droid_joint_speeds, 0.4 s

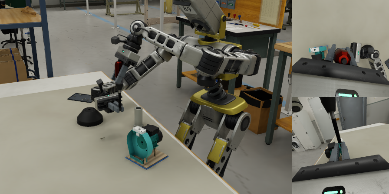R joints 41 30 -38 77 132 -56 98, 538 -48 173, 17 98 3, 99 -17 0, 9. L joints 102 5 -75 72 74 -91 50, 550 -44 308, 46 -12 -88, -27 -96 -1, 30. Torso joints 339. Base. Camera 1278 920 724, -62 -68 -38, -74 67 1

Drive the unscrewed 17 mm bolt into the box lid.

[0.08, 0.12, -0.09, 0.09, -0.10, -0.05, 0.14, 0.74, 0.05, -0.01, 0.04, -0.30, 0.02, 0.02, -0.28, 1.00, 0.000, 0.000, 0.000, 0.000]
